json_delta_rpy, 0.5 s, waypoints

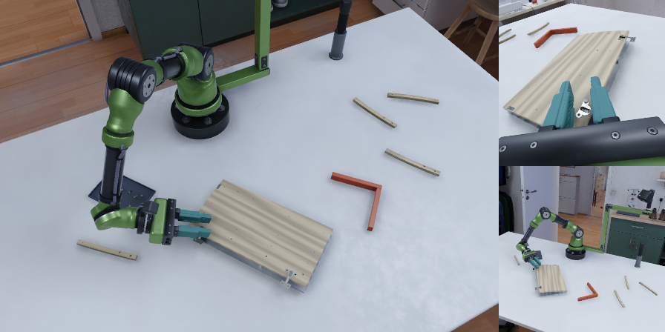R 375 -141 68, 40 87 -28, 91 -43 -2, 26. Camera 854 -260 967, -53 26 -81, 45 90 0

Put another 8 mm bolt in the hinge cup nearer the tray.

{"arm": {"position": {"x": -40.4, "y": -33.3, "z": 13.4}, "rotation": {"roll": -29.4, "pitch": 13.6, "yaw": 4.8}}}
